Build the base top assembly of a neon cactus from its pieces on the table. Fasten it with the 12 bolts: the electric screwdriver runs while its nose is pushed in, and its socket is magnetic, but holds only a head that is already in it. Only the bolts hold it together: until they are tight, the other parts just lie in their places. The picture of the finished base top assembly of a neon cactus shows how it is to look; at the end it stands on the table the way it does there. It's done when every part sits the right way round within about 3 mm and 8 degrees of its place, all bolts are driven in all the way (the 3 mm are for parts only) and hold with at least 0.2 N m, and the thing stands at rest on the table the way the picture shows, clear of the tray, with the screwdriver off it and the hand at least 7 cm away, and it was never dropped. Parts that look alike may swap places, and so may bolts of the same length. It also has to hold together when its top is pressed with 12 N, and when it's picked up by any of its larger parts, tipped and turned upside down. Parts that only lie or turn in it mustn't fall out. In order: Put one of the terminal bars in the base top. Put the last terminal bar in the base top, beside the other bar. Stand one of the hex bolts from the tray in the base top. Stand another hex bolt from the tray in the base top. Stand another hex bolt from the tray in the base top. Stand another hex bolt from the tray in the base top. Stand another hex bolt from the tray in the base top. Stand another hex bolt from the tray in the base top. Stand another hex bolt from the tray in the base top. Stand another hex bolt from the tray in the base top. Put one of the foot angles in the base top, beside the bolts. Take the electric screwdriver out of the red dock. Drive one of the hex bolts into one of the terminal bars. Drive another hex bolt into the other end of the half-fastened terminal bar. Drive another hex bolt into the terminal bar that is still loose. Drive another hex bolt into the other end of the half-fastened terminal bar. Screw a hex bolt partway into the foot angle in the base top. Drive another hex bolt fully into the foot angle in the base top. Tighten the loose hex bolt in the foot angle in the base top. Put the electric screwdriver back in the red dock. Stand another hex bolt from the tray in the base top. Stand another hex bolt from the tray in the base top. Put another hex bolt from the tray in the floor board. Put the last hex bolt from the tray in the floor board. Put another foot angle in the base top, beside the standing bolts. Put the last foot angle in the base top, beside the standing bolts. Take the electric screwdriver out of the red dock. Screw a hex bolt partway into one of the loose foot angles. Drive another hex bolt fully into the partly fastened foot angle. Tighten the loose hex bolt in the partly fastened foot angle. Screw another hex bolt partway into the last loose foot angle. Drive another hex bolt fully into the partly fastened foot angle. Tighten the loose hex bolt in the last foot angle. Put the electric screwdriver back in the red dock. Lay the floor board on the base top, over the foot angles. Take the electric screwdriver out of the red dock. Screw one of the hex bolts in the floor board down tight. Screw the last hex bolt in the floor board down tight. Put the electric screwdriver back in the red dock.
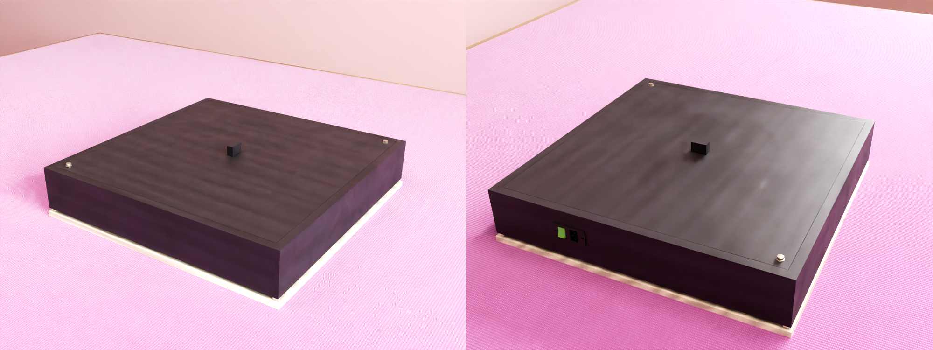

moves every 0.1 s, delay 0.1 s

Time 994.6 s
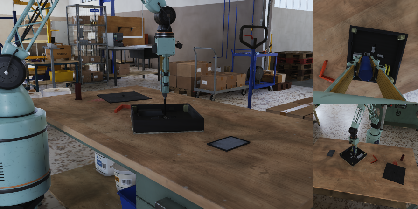C512 R509563625501600501513501401031e427397597

hold
R502501501
R501500501
R500500502
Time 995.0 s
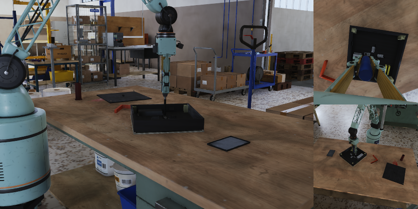C512 R510563625500600500513501401031e428398597

R499500501
hold
hold
R500500499
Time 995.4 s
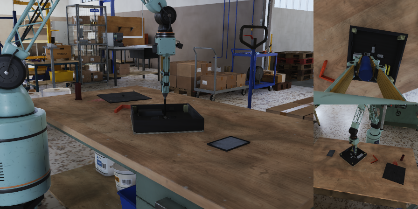C512 R509563625500600500513500401031e427398597

hold
R500500500
hold
hold
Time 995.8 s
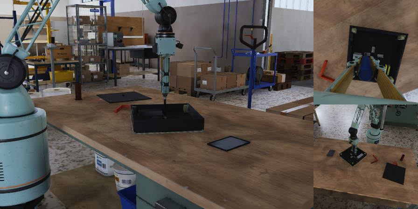C512 R509563625500600500513500401031e427398597

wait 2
R500501500
R500502500
R500504500
R500505500
